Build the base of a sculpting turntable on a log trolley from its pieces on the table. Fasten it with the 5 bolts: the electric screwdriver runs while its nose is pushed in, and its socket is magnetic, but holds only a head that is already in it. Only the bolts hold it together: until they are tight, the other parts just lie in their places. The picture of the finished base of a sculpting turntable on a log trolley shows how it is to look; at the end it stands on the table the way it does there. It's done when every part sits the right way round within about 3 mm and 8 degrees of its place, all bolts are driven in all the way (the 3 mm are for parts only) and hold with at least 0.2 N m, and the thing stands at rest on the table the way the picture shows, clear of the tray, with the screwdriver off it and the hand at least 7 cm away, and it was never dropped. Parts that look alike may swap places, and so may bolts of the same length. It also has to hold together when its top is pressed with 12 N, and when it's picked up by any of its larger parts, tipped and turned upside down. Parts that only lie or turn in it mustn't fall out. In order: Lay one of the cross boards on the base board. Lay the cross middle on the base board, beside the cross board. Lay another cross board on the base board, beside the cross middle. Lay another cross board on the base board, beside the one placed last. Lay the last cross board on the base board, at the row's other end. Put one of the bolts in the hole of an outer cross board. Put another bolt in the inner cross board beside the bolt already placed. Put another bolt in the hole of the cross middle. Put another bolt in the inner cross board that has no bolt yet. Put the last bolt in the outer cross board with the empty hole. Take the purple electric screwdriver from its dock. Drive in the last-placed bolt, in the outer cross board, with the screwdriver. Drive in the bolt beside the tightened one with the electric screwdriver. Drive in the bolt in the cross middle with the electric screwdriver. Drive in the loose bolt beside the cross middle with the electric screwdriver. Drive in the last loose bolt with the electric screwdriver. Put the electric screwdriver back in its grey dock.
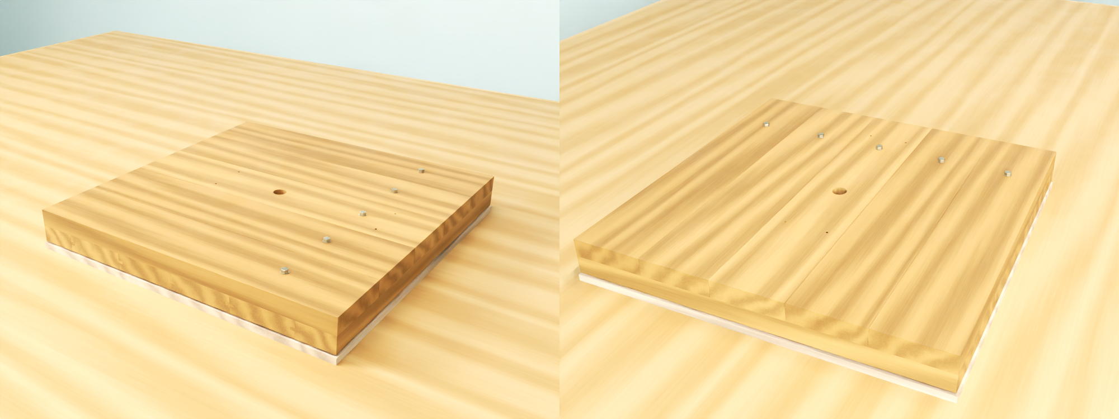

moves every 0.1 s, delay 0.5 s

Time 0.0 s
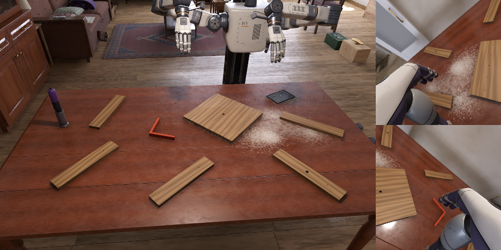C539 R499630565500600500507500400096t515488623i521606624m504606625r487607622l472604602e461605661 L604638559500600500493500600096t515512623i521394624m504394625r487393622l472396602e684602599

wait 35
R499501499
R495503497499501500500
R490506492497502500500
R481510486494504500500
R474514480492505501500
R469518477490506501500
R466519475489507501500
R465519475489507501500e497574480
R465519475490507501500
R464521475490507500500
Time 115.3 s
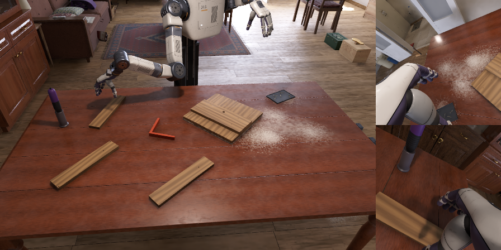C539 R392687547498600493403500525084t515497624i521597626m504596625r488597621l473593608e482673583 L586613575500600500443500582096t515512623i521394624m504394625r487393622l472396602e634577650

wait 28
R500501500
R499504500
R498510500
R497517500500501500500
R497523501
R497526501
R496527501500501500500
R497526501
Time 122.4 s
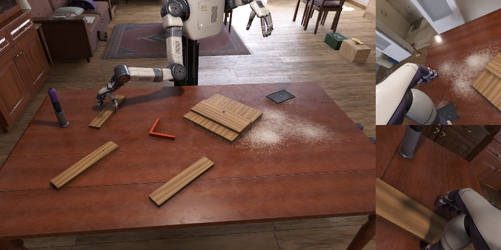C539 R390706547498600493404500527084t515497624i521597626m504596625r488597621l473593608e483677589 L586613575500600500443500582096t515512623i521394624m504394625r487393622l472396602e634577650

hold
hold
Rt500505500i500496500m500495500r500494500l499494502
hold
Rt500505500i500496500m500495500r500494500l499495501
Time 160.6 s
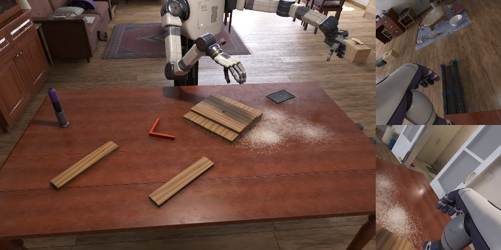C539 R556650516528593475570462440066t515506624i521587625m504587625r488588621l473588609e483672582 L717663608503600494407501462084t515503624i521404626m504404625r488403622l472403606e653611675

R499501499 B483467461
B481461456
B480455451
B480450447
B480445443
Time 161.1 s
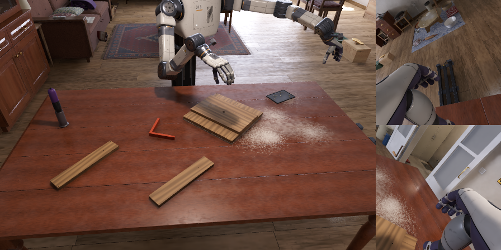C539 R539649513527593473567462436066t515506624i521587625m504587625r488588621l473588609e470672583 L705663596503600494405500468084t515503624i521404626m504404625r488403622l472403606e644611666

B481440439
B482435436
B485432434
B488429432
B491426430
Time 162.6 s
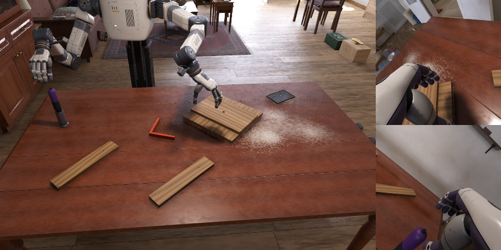C539 R329650523505593462513462408066t515506624i521587625m504587625r488588621l473588609e319672621 L512663485499600493406501533084t515503624i521404626m504404625r488403622l472403606e507611579

B515465461
B513471466
B511477472
R501499500 B509483479
B507488485
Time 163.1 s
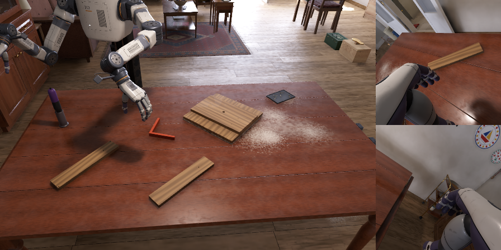C539 R268650541497593462494462408066t515506624i521587625m504587625r488588621l473588609e279672639 L439662466497600494415501552084t515503624i521404626m504404625r488403622l472403606e454610558

B504493492
hold
hold
hold
hold
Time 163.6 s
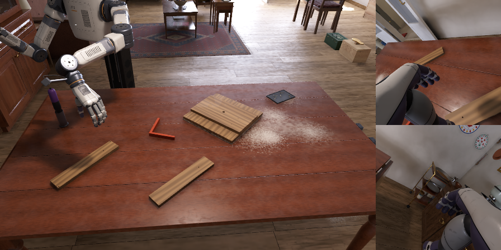C539 R237650554493593463483462409066t515506624i521587625m504587625r488588621l473588609e259672650 L398662459497600494421501562084t515503624i521404626m504404625r488403622l472403606e424610549

hold
hold
hold
hold
hold
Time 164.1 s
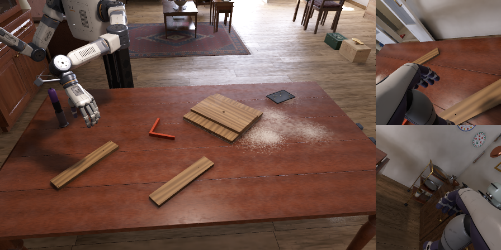C539 R234650555492593463482462409066t515506624i521587625m504587625r488588621l473588609e257672651 L394663459496600494422501563084t515503624i521404626m504404625r488403622l472403606e420610548

hold
hold
hold
hold
hold
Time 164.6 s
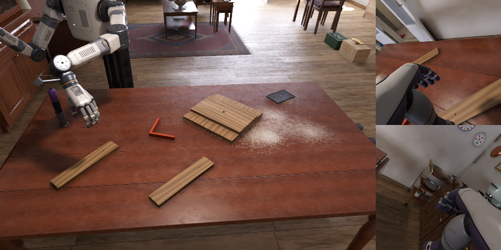C539 R234650555492593463482462409066t515506624i521587625m504587625r488588621l473588609e257672651 L393663459496600494422501563084t515503624i521404626m504404625r488403622l472403606e420611548

hold
R500504500 L500504500
R500511500e500511500 L500511500e500511500
R500520500e500520499 L500520500e500520500
R500527500e499529498 L500527500e500528500
R500530499e499532499 L500531499e500531500
R500533500e499535499 L500534500e500535500
R500534500e498537498 L500534500e500535500
R500532500e496536497 L500531500e501532500
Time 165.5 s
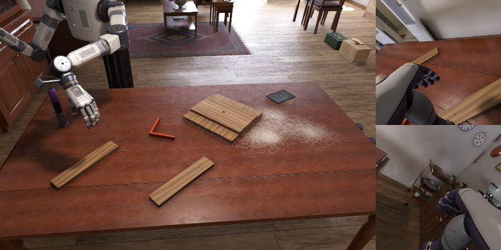C539 R234651555492593463482462409066t515506624i521587625m504587625r488588621l473588609e257673651 L393664459496600494422501563084t515503624i521404626m504404625r488403622l472403606e420612548

R500526500e494532496 L500526500e501526499
R500519500e494527495 L500518500
R500510500e494518494 L500509500
Le501503499
hold
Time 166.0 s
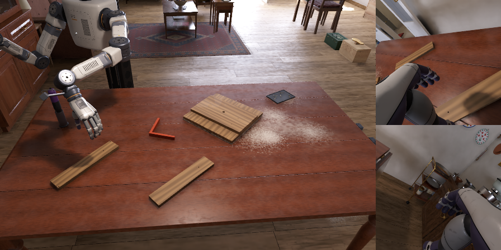C539 R234666555492593463482462409066t515506624i521587625m504587625r488588621l473588609e258687652 L393679459496600494422501563084t515503624i521404626m504404625r488403622l472403606e420627548

hold
R500500501
hold
hold
hold
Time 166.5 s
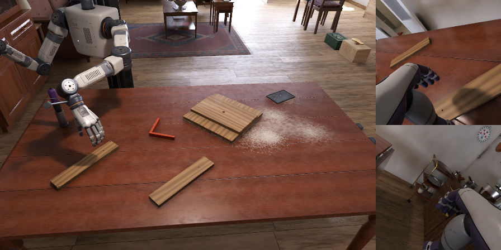C539 R234675555492593463481462409066t515506624i521587625m504587625r488588621l473588609e257697651 L393688459496600494422501563084t515503624i521404626m504404625r488403622l472403606e420637548

hold
hold
hold
hold
hold
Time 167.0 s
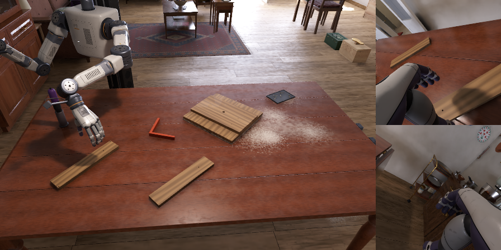C539 R234674555492593463482462409066t515506624i521587625m504587625r488588621l473588609e256697650 L393687459496600494422501563084t515503624i521404626m504404625r488403622l472403606e420635548

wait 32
L500501500
L501503500
L502507501
L504514501
L506521502500499500500
L507525502
L507526502
L506526501
L504525501
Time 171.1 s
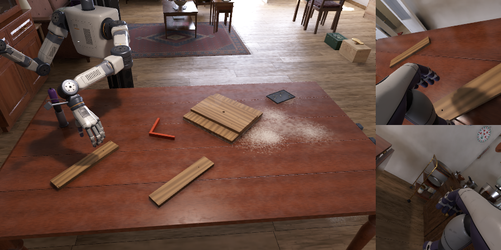C539 R234674555492593463482462409066t515506624i521587625m504587625r488588621l473588609e256697650 L394689459496600494422501563084t515503624i521404626m504404625r488403622l472403606e421636548

L502519500
L500512500
L500505500500499500500
hold
hold
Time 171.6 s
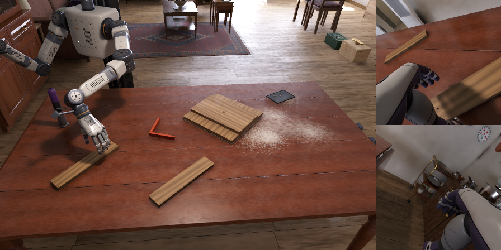C539 R234674555492593463482462409066t515506624i521587625m504587625r488588621l473588609e256697650 L397701459496600494422501562084t515503624i521404626m504404625r488403622l472403606e422641549

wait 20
L500501500
L499503499
L499506499
L498510498
L499512498
L499513498
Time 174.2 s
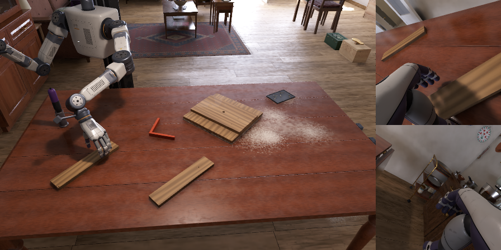C539 R234674555492593463482462409066t515506624i521587625m504587625r488588621l473588609e256697650 L397705460496600494421501561084t515503624i521404626m504404625r488403622l472403606e421643549

L500512499
L500509500
L501505500
L501502500
hold
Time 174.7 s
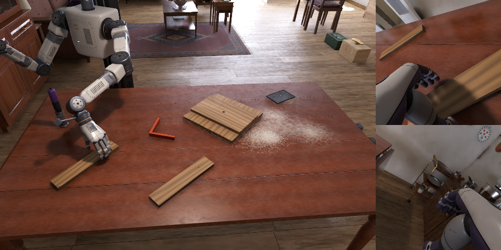C539 R234674555492593463482462409066t515506624i521587625m504587625r488588621l473588609e256697650 L396709459496600494421501561084t515503624i521404626m504404625r488403622l472403606e419645548

Lt500496500i500503500m500504500r500504500l500501500
Lt500495500i500504500m500505500r500505500l500502501
Lt500495500i500504500m500505500r500505500
Lt500495500i500504500m500505500r500505500l501512503
Lt500495500i500504500m500505500r500505500l501503501
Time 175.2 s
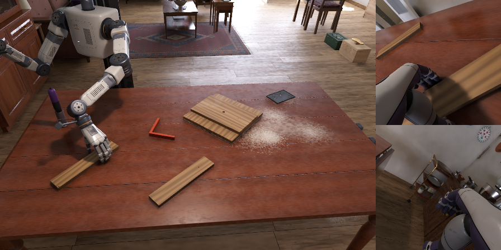C539 R234674555492593463482462409066t515506624i521587625m504587625r488588621l473588609e256697650 L397713459496600494421501562084t515503624i521404626m504404625r488403622l472403606e418646549

Lt500495500i500504500m500505500r500505500l500503501
Lt500495500i500504500m500505500r500505500l500506500
Lt500496500i500504500m500505500r500505500l500508501
Lt500496500i500504500m499500500r500505500l500505500
Lt499500500i500504500m500499500r500501500l500505500
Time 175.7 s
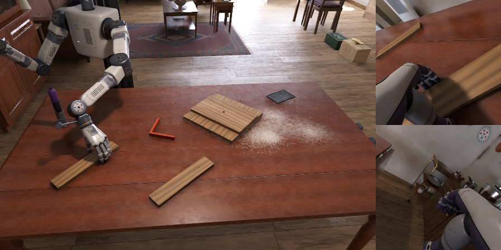C539 R234674555492593463482462409066t515506624i521587625m504587625r488588621l473588609e256697650 L397713459496600494421501562072t515497624i521409626m504410625r488409622l472408608e418646549

Li500504500r500499500
Lt500490500m500503500r500501500l500499500
Lt502476497i500510499m500507499r500503500l500498500
Lt503464492i500517498m500510498r500505500
L500500500i500518498
Lt503465491i499520497m500512498l500502500
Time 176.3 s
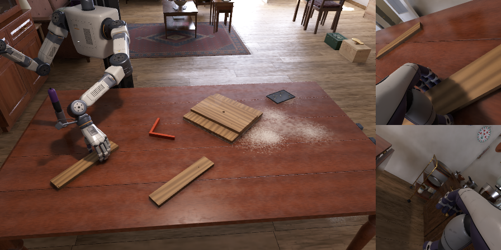C539 R234674555492593463482462409066t515506624i521587625m504587625r488588621l473588609e256697650 L397713459496600494421501562061t515491624i521416626m504415625r488416622l473420609e418646549

L500500500500500501500
Lr500505499
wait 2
Lr500505500
Lm501512498
hold
Lt502466492
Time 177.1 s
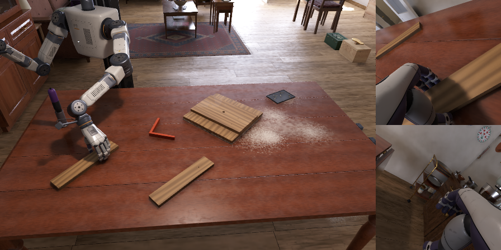C539 R234674555492593463482462409066t515506624i521587625m504587625r488588621l473588609e256697650 L397713459496600494421500562056t515487624i520417625m504416625r487416622l472421609e418646549

Li500520497
hold
L500500500500500500500
Lr501505500
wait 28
R501499499500500499500 L500498500t501465491
R505497498500499497500 L500493500
R511493495501498493500 L500484500
R518488493501496489500 L500474500
R523484491501495486500t500491500i500510500m500510500r500510500l499509496 L501466501499502500500
R526484491501495483500t500490500l499510496 L503463502498505499500
R528483490502495482500l500507497 L506464505497509498500
R529481489502494482500i500502500r500502500l499504498e503488479 L508466507496513497500
R529481488502494482500e498486483 L511466509495517497500
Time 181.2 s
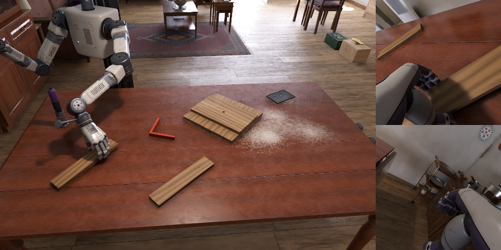C539 R237673554498593464481464409066t515506624i521587625m504587625r488588621l473588609e257696649 L397709459496600494421500562056t515487624i521417625m504417625r488416622l472421609e419645549

R529482488502494482500e495487488 L514467512494519497500
R529484489501494482500e496489490 L516467514494519497500
R530483489501494482500e496489491 L517468514493519497500
R529484489502495482500e497490491 L517470515494518497500
R529484488502495482500e497490491 L518472515494518497500
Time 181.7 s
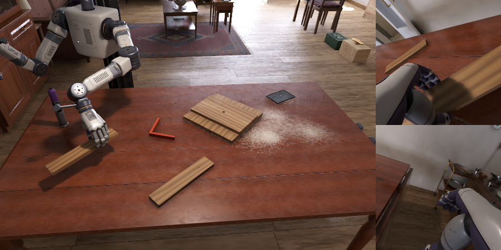C539 R251664549528590467480472406086t515496624i521597625m503597625r488598621l473595607e259691638 L399692460498600490431506572056t515487624i521417625m504417625r488416622l472421609e429638550

R529485488502494482500e499492492 L519473516494518497500
R529484488501494482500e500492492 L520473516494518497500
R529484488501494482500e498492494 L521473517495518497500
R530485489501495482500e496492496 L521473516495517497500
R530485489502495482500e495492497 L520474516494517497500
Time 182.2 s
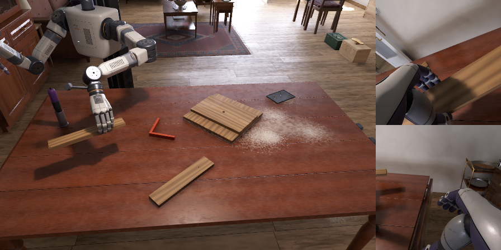C539 R267656543557578473482480404086t515496624i521597626m503597625r488598621l473594607e257686633 L407677467499598481457517589056t515487624i521417625m504417625r488416622l472421609e450632560

R531484490502495482500e501494494 L520474516494517497500
R530484490501495482500e503495493 L521474516494517497500
R532484490501494482500e503495494 L521473515495517498500m500511498
R532485489501494482500e500494494 L518475514495515498500
R531486489502495482500e501494494 L512481510496512498500
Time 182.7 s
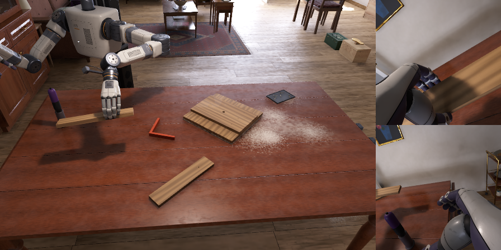C539 R282647538580558482487487402086t515496624i521597626m503597625r488598621l473594607e256681629 L417664474498596472487528595056t515487624i521417625m504417625r488416622l472421609e466631574

R530486489502495482500e502494494 L507489506498507499500
R529485489501495483500e503493493 L503495502499503500500
R526487490501495484500e503494492 Li500520497
R520490492501497488500 Lr500505499
R512493495501498492500e503497496
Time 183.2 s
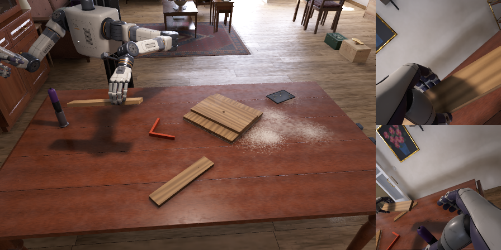C539 R299639533595531492494492400086t515496624i521597626m504597625r488598621l473594607e256678626 L426652481494593464514536592056t515487624i521417625m504417625r488416622l473421609e476631588

R506497498
hold
hold
hold
L500499500
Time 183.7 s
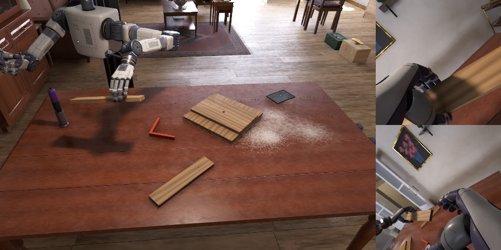C539 R311631528600507499500495400086t515496624i521597626m503597625r488598621l473594607e258675623 L427650482493593463519537591056t515487624i521417625m504417625r488417621l473421609e477631591

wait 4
B498504503
B495509509
Lt502465491 B490516516
B487522522
R503499501 B484529527
B482535533
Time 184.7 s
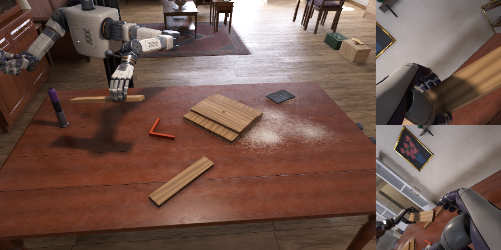C539 R312631528600505500500496400086t515496624i521597626m503597625r488598621l473594607e258675622 L427650482493593463519537591056t515487624i521417625m504417625r488417621l473421609e477631591

B480541538
B478547542
B477552546
B477558550
B478562552
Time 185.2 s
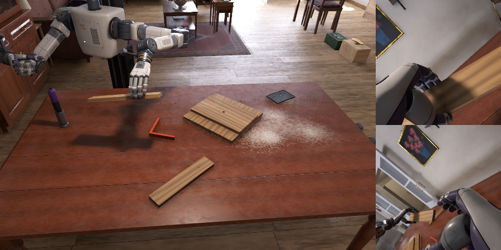C539 R332631526600505506507496400086t515496624i521597626m503597625r488598621l473594607e272675617 L450650487496593463513537592056t515487624i521417625m504417625r488417621l473421609e493631599

B479566554
B481569556
B484570557
B487572558
B490571557
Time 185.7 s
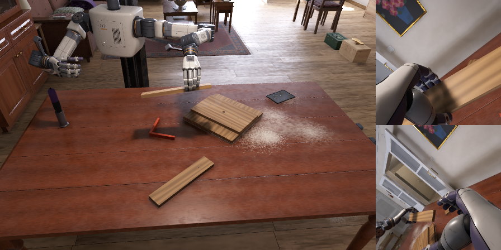C539 R384631523597505522523495403086t515496624i521597626m503597625r488598621l473594607e311675603 L507650504502593462498538593056t515487624i521417625m504417625r488417621l473421609e531631622

B493571556
B496568554
B499564552
B502559549
B504555545
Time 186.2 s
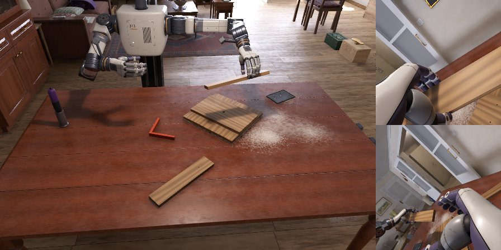C539 R454631526591505542542496410086t515496624i521597626m503597625r488598621l473594607e365675589 L578650533509593464479538590055t515487624i521417625m504417625r488417621l473421609e577631653

B505550541
B506544536
B506536530
B505529525
Ll499500500 B505522519
